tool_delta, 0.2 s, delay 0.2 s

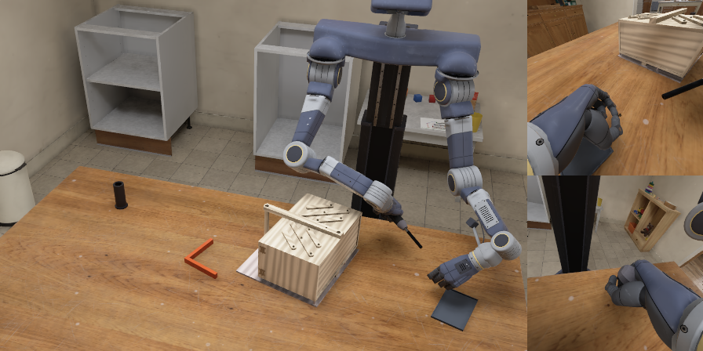R 417 1142 1543, -14 95 27, 81 -4 59, 0, tips 35 64 102, 20 39 67, 5 37 67, -9 33 63, -22 31 60. L 546 1178 1293, -30 84 45, 85 2 53, 0, tips 18 -38 106, 20 -51 108, 7 -45 64, -10 -42 57, -21 -41 52. Base. Camera 1230, 1 53 85, 100 -2 0

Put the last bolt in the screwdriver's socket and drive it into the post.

R464495513500499500500t499500500i500507493m500507493r499510491l499510487 L526508503495511503500t501497498i500503499m500500500r500501500l501501501 B500500500
